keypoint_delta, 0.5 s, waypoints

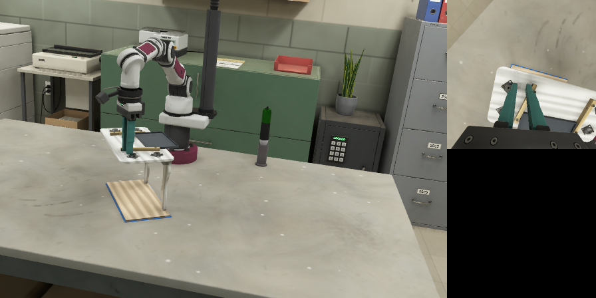R -230 462 1307, -1 100 1, -56 -1 83, 18. Camera 669, 3 32 95, 100 -9 0

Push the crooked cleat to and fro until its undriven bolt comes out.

R499501501507500491494500506
